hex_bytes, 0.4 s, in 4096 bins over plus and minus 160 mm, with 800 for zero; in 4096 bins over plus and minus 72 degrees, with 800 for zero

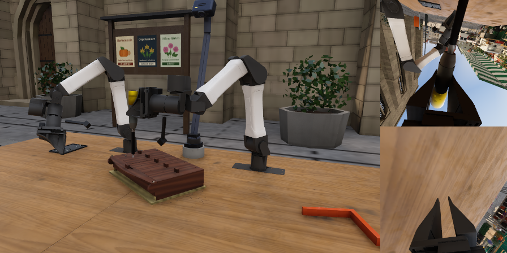R -508 311 1052, 5 87 -49, 31 -48 -82, 21. L -199 137 935, -89 -3 45, -44 -3 -90, 29. Camera 368, 0 19 98, 100 -1 0

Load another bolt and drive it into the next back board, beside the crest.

6FA3E26C493B7F05D8B90800800800800800800ACF
